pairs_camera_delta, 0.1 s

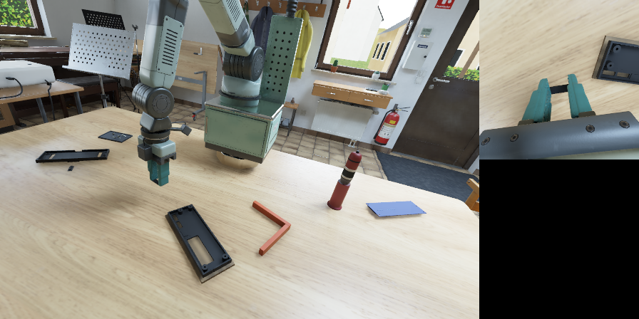R -229 52 622, -12 86 49, 81 37 -46, 28. Camera 458, 12 -87 -49

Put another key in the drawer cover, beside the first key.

position x=+33 y=+24 z=-29 rotation rx=-0.9 ry=+6.5 rz=+3.6 grip=-3
